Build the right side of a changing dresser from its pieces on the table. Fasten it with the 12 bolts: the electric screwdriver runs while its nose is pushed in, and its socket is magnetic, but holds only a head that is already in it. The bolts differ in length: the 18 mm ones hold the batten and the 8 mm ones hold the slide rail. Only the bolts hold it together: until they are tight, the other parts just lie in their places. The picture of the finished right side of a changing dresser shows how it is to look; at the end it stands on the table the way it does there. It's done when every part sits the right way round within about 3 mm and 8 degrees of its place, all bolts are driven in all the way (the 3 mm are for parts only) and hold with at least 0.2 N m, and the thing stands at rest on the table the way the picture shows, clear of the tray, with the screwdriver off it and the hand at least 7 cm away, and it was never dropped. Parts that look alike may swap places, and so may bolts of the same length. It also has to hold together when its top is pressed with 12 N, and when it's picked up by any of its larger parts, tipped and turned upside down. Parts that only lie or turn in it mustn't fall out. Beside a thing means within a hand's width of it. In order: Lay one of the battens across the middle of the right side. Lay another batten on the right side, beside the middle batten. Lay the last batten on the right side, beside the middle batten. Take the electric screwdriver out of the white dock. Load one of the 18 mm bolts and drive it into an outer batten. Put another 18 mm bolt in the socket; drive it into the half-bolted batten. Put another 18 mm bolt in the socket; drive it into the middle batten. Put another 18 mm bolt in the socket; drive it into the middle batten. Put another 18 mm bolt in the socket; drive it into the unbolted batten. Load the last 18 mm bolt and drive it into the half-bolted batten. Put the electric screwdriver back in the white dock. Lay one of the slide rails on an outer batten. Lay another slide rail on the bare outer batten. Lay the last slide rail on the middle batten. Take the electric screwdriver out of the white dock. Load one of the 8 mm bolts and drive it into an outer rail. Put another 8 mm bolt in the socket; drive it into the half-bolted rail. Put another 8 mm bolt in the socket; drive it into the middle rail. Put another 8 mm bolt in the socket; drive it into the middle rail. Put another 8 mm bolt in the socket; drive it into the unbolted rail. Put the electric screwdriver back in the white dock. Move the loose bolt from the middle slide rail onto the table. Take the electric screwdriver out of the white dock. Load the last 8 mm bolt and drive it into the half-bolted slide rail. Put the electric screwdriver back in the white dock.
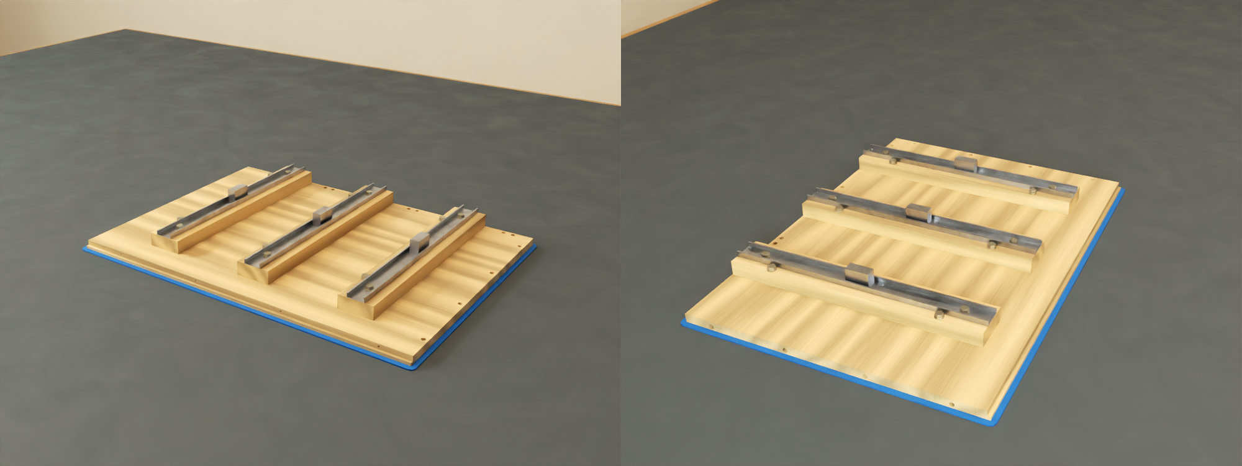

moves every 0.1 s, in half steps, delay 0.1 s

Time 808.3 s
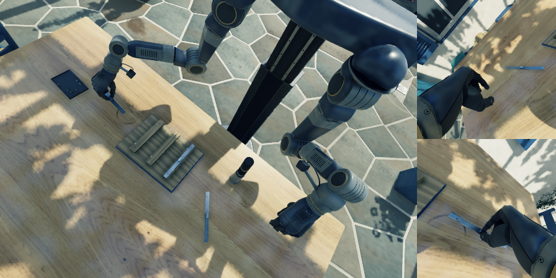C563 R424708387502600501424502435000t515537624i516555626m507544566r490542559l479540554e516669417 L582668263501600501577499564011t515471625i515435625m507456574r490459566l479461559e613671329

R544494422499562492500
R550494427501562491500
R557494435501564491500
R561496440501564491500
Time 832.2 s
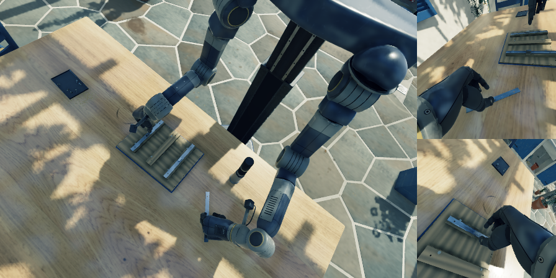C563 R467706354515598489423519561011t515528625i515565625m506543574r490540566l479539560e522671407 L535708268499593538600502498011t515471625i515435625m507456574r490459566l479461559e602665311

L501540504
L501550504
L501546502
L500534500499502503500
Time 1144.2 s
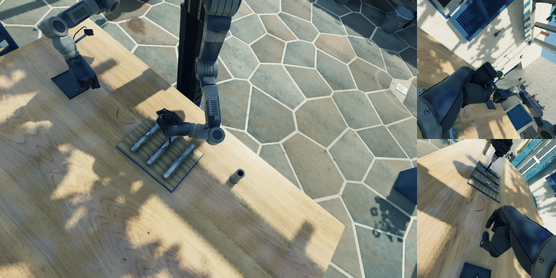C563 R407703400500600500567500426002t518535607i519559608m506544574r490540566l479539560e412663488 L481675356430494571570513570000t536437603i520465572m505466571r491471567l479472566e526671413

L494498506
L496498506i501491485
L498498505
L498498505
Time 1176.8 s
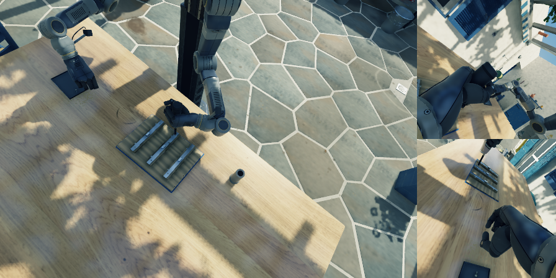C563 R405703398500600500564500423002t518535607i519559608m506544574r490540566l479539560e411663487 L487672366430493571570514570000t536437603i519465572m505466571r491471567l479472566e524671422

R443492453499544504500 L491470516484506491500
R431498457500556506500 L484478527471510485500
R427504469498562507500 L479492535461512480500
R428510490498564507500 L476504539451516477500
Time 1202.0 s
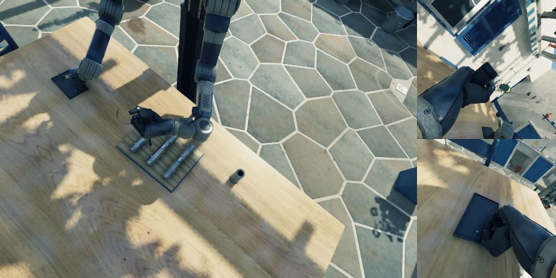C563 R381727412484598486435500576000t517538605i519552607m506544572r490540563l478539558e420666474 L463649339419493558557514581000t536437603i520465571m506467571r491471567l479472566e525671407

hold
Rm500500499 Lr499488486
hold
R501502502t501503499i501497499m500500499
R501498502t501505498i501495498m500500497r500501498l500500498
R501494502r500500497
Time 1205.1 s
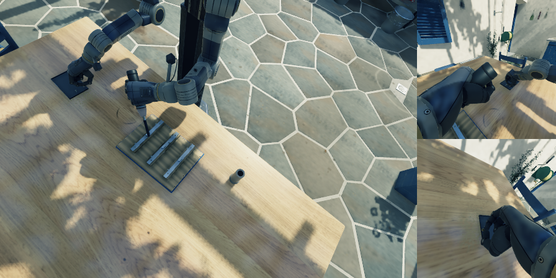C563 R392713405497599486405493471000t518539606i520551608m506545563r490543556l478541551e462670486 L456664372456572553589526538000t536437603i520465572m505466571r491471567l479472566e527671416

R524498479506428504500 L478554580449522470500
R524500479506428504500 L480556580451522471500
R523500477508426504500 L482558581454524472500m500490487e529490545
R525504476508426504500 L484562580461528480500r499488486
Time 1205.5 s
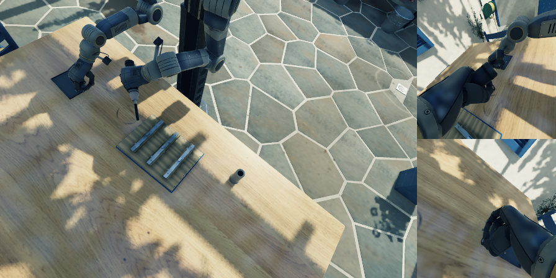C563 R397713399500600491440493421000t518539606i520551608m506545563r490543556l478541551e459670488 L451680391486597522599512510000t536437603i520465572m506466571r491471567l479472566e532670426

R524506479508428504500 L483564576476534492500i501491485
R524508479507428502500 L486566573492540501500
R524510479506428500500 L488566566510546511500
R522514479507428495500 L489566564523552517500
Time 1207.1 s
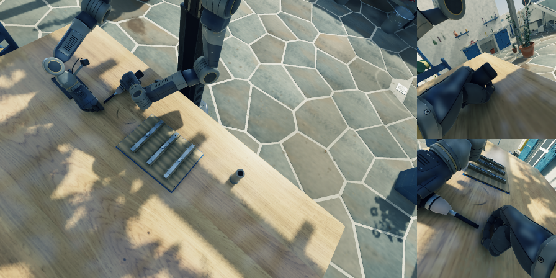C563 R409727388518597515567499426000t518539606i520551607m506545563r490543556l478541551e408659465 L441728429492586550562543434000t536437603i520465571m505466571r491471567l479472565e526671410

hold
Lt498497499
hold
Lt497497499
Lt497496499
hold
Lt497496498
hold
Lt496495498
Lt496495498
hold
Lt496495497
hold
Rt501506497
L499500498t496495497m501490487
L497498499
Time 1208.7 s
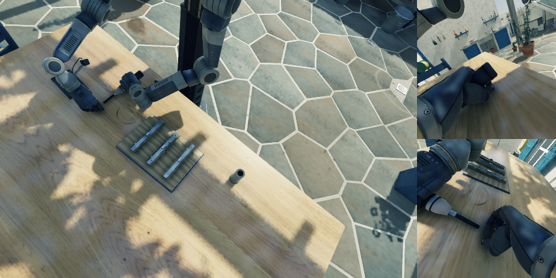C563 R409727388518597515567499426000t518539606i520551607m506545563r490543556l478541551e408659464 L441729429491587549562543434000t535435602i519465572m505466571r491471567l479472565e526671410

L495496498
L495494498t499497499
L495494498t500499499
L495496498t500499499m500490487
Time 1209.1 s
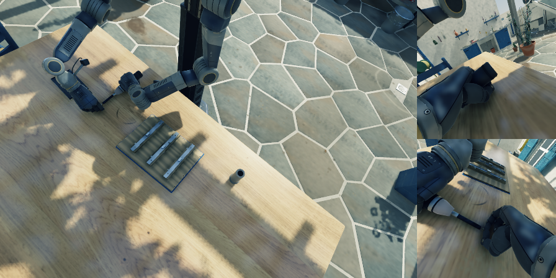C563 R409728387518597515567499426000t518539606i520551607m506545563r490543556l478541551e408659464 L440728428492587549562543435000t534436602i519465572m506466571r491471567l479472565e525671409

L494498496
R503500501 L496498495
L496498495r499488486
L495498491
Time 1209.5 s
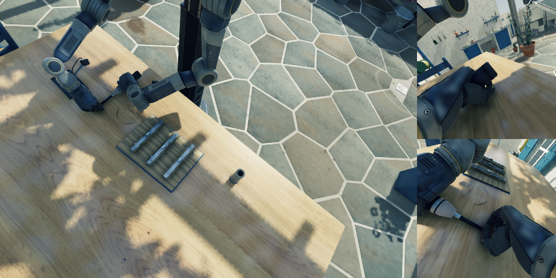C563 R409727387518597515567499426000t518539606i520551607m506545563r490543556l478541551e408659464 L439728428492587549562543435000t536437602i520465572m506466571r491471567l479472565e524671407

L495498491
R503502503 L495498491m499490487
L493498492
L493496492
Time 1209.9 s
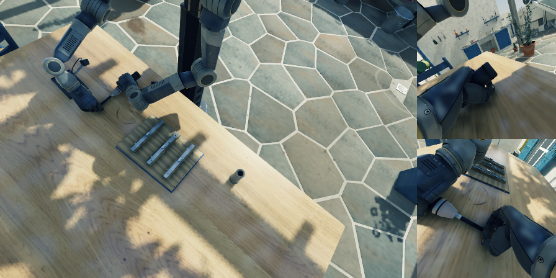C563 R409727387518597515567499426000t518539606i520551608m506545563r490543556l478541551e408659464 L438728427492587549562543435000t536437602i520465571m506466571r491471567l479472565e523671406

L495496491
L497496491
R506500506t502506497
R506500506 L497494492
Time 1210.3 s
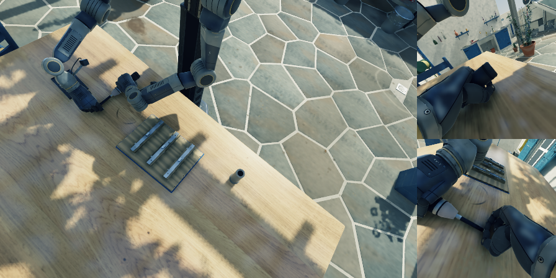C563 R408727387518597515567499425000t518539606i520551608m506545563r490543556l478541551e408659464 L437728426492587549562543434000t536437602i520465571m505466571r491471567l479472565e523671405

hold
L497494492
hold
R508496505 L500494494
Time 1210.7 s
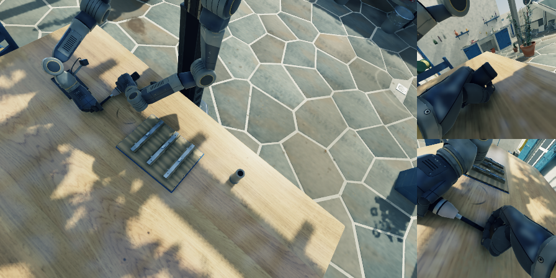C563 R408727387518597515567499425000t518539606i520552608m506545563r490543556l478541551e408659464 L437728426492586550562543435000t536437602i520465571m505466571r491471567l479472565e523671405

R506500506 L501494496
L502496499
L502496499m500490487l500488480
R506500504 L503496501
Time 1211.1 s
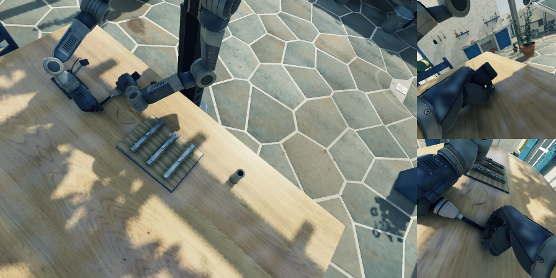C563 R408727387518597515567499426000t518539606i520552608m506545563r490543556l478541551e408659464 L438728426492586550562543435000t536437602i520465571m505466571r491471567l479472565e523671406

Rt501502499i500497499 L503496501
Rt500499500i500501500
Rt500498500i500502500 Ll499488480
Rt500497500i500503500
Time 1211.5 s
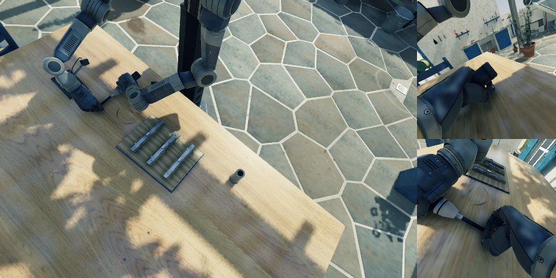C563 R409727387518597515567499426000t518539606i520552608m506545563r490543556l478541551e408659465 L438728427492586550562543435000t536437602i520465571m505466571r491471567l479471565e523671406

Rt500495500i500504500
Rt500496501i500504500 Li501492484
Rt500497500i500504500
Rt500499500i500502500
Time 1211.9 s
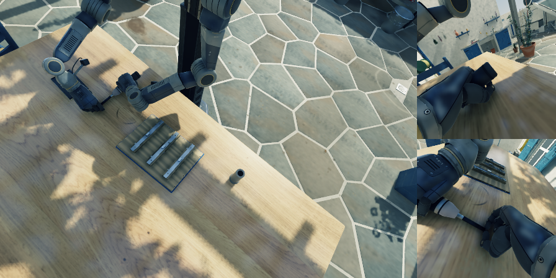C563 R409727388518597515567499426001t518535606i520556608m506545563r490543556l478541551e409659465 L438728426492586550562543435000t536437602i520465571m505466571r491471567l479472565e523671406

hold
Ri500499500
R501496502
R501494502
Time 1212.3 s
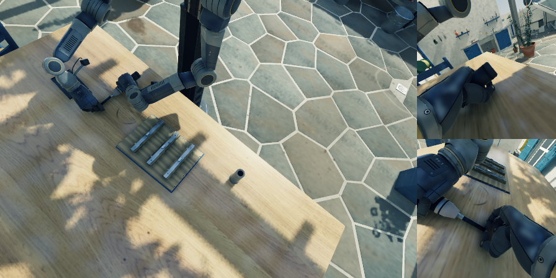C563 R409727388518597515567499426002t518534606i520557608m506545563r490543556l478541551e409659465 L438728426492586550562543435000t536437602i519465571m505466571r491471567l479472565e523671406

R501484502t500501500i499502500m500499504r500499504l500500502 L504494505r498488486
R502470499m500500506l500499503 L510492509
R503460501t500501501i499502500m500500506r500498507l501498506 L516484514
R503456503i499501500m500500506r500500504l500499503 L519476518
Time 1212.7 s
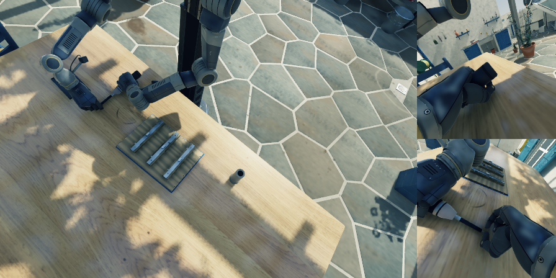C563 R409723387518597515567499426002t518535606i519559608m506545568r490542559l478541553e408660466 L439727428492586550563543435000t536437602i519465571m505466571r491471567l479472565e524671407

R503466503m500499505r500501503 L519470518i502491485
R503484501m500499504r500500502l500500502 L516468515
Rm500500502r500500502 L510474511
Rm500500501 L506488504498500501500
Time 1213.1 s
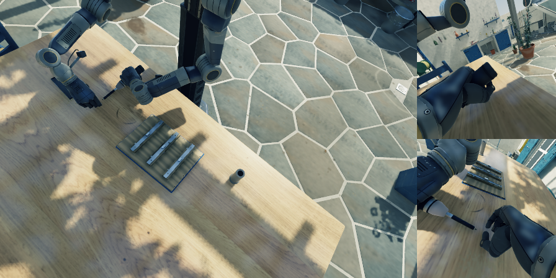C563 R409717388518597515567499426001t518535607i518559608m506544573r490542564l478540557e408660467 L443721432492586550562544435000t536437603i520465571m505466571r491471567l479472565e529671414

Rr500499501l500500502
Rr500499501
hold
Rr500499501l501499501
hold
Lr499488486
hold
hold
hold
Li501491485
hold
hold
Ll499488481
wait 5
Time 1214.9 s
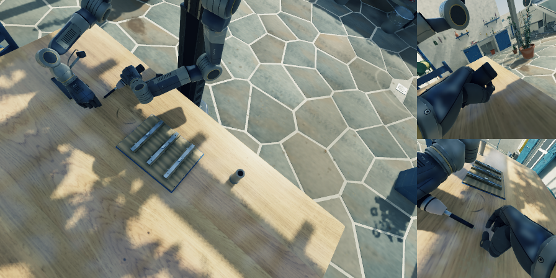C563 R409717388518597515567499426001t518535607i518559608m506544574r490540566l479539560e408660467 L443720432492586550562544435000t536437603i519465571m505466571r491471567l479472566e529671415

hold
Li502491485
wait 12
Lr499488487
hold
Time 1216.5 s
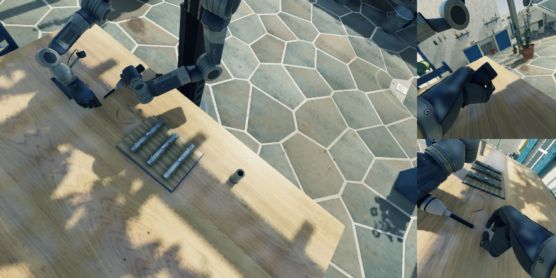C563 R409717388518597515567499426001t518535607i518559608m506544574r490540566l479539560e408660467 L443720432492586550562544435000t536437603i520465571m505466571r491471567l479472566e529671415

hold
hold
hold
hold
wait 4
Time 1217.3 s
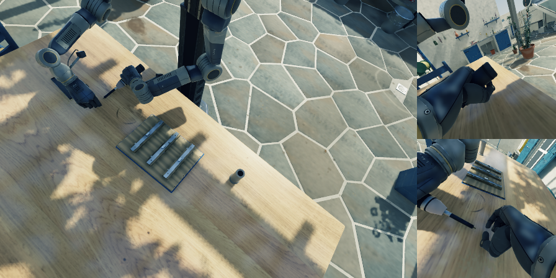C563 R409717388518597515567499426001t518535607i518559608m506544574r490540566l479539560e408660467 L443720432492586550562544435000t536437603i520465571m505466571r491470567l479472566e529671415

Lr499489486
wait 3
Li501491486
Ll498488480
hold
hold
Ll499488481
R501496504498500501500 L501492497498498501500r498489486
R500490511497500503500 L506484494496494499500
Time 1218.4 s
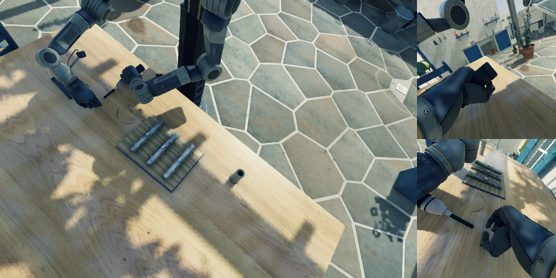C563 R409717388518597515567499426001t518535607i518559608m506544574r490540566l479539560e408660467 L443720432492586550562544435000t536437602i519465572m505466571r491471567l478472565e529671415

R499478522495500508500 L512470487490486495500l499488480
R500460534488500513500e518518549 L520454480482472492500l500488480
R498450541485500518500 L526444472476460485500l499488480
R497450546485500518500 L528438466472450480500
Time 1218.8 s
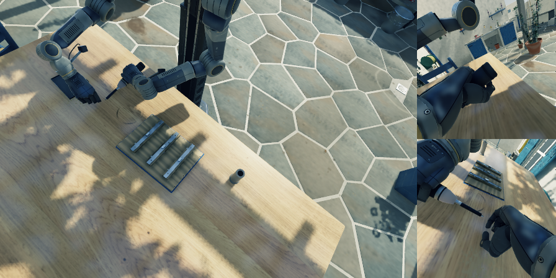C563 R408713392512599510567499426001t518535607i518559608m506544574r490540566l479539560e411663474 L445714428490590543572537441000t536437602i519465572m505466571r491471567l479472565e534670424

R497458539488500515500 L530436459469444479500
R497472527493500511500 L532434454467444480500m501490487
R498484513496498508500 L533432450472444480500r499488486e522474556
L535432445484448486500i502491485
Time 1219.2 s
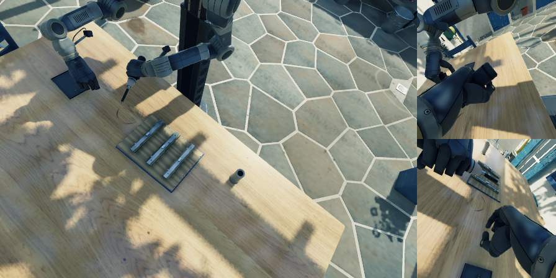C563 R407704400501600500567500425001t518535607i518559608m506544574r490540566l479539560e419667483 L452701419491598519594514470000t536437602i519465571m506466571r491471567l479472565e542664442

R501498502 L538434441502454495500
L541436438523464504500
L545442435541472515500m500490488l500488481
L546446432553478523500
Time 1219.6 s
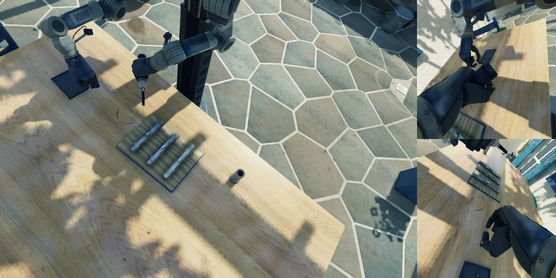C563 R406703400499600500567500426001t518535607i518559608m506544574r490540566l479539560e420667483 L460687406490598518599509505000t536437603i520465571m506467571r491471567l479472565e541662449

L547448430557480528500
L548450432558482530500m499490488
L548454434560482530500
L546458434560482530500
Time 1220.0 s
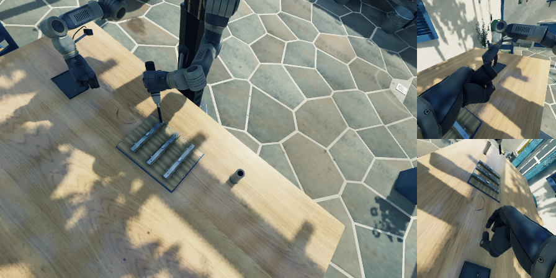C563 R406703400499600500567500426001t518535607i518559608m506544574r490540566l479539560e420667483 L469675392466578553593522528000t536437602i520465571m506466571r491471567l479471565e529667440

L545464435558482530500l499488481
L544472439558482530500
L543484442557482528500
L540496447554482527500
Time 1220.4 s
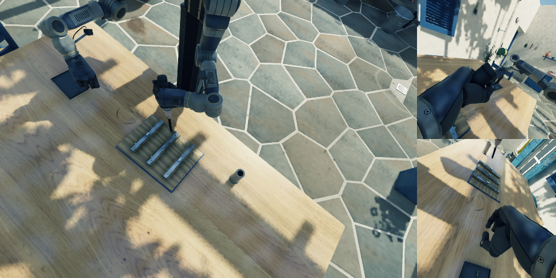C563 R406703400499600500567500426001t518535607i518559608m506544574r490540566l479539560e420667483 L478666378443537573582524552000t536437602i520465571m505466571r491471567l479472565e525670428

L537508455547484524500m500490488
L528522466534488517500
L518528479520494510500
L509528490508498504500
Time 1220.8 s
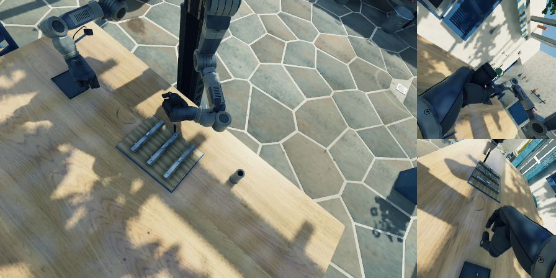C563 R406703400499600500567500426001t518535607i518559608m506544574r490540566l479539560e420667483 L486667368431497572571516569000t536437602i520465571m505466571r491471567l479472565e524671424

L503524497
L500516500
L501508502r499488486
hold
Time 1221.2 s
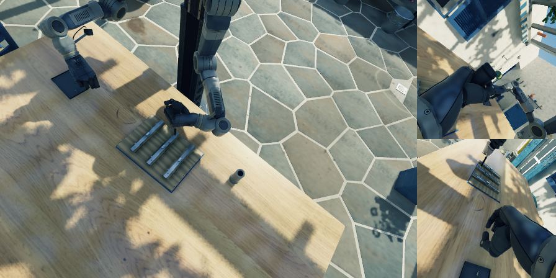C563 R406703400499600500567500426001t518535607i518559608m506544574r490540566l479539560e420667483 L487672366430493571570514570000t536437602i520465571m505466571r491471567l479472565e524671422

hold
hold
hold
L501498502499500498500
hold
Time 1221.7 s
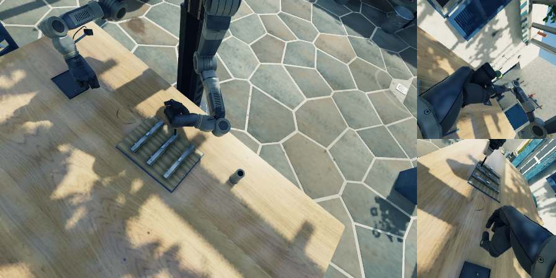C563 R406703400499600500567500426001t518535607i518559608m506544574r490540566l479539560e420667483 L487673366430493571570514570000t536437602i520465571m505466571r491471567l479472565e524671421

hold
hold
hold
hold
hold
Lr499488487
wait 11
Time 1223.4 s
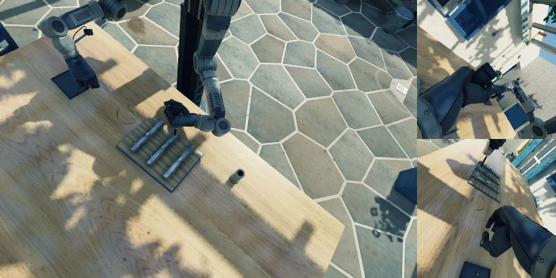C563 R406703400499600500567500426001t518535607i518559608m506544574r490540566l479539560e420667483 L487673366430493571570514570000t536437602i520465571m505466571r491471567l479472565e524671421

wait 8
Li501491486
hold
hold
hold
Lm501490489
Ll499488482
hold
hold
Lm500490488
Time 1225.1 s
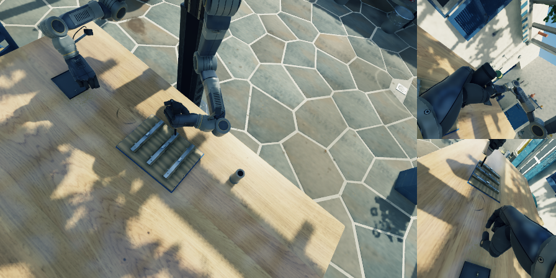C563 R406703400499600500567500426001t518535607i518559608m506544574r490540566l479539560e420667483 L487673366430493571570514570000t536437602i519465571m506466571r491470567l479471565e524671421

hold
hold
Li502491485
hold
hold
Lm499490488
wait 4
Lm500490488
hold
L501500504
L499502504
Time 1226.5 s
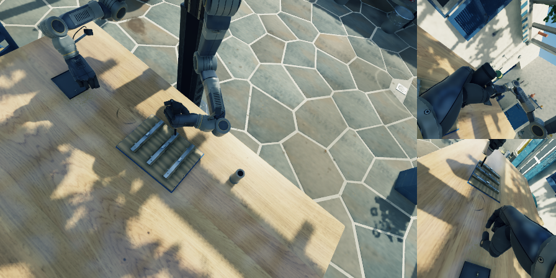C563 R406703400499600500567500426001t518535607i518559608m506544574r490540566l479539560e420667483 L487673366430493571570514570000t536437603i520465571m505466571r491470567l479471565e524671421

L499504504
L501504504
Lr498489486
L501498502
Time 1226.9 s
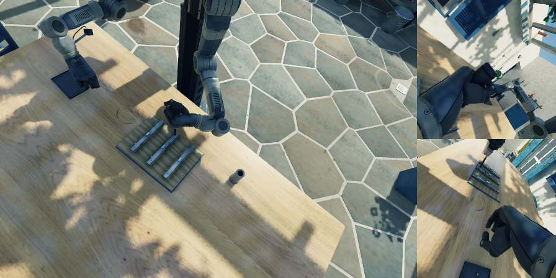C563 R406703400499600500567500426001t518535607i518559608m506544574r490540566l479539560e420667483 L487674366430493571570514570000t536437603i520465571m505466571r491470567l479471565e524671422

hold
hold
hold
hold
hold
Lr499488487
hold
hold
hold
hold
hold
Ll499488481
hold
hold
hold
Lm501490488r499488486
hold
hold
hold
hold
Lm500490488
hold
hold
hold
hold
Lm499490488
Li501491485
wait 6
Lm500490487
hold
hold
L501500502
L501502502499500498500i502491485
